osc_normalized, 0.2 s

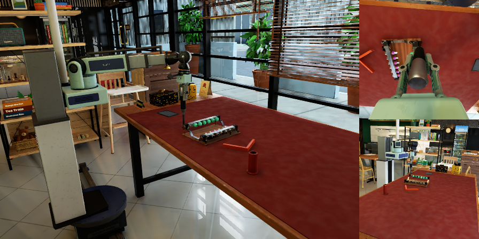R 503 -412 227, -11 -3 -99, -11 99 -2, 29. Base. Camera -263 -1731 593, 46 83 -31, 87 -50 -4

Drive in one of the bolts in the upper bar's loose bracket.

[0.000, 0.000, 0.000, 0.000, 0.000, 0.000, 0.99, 0.000, 0.000, 0.000]
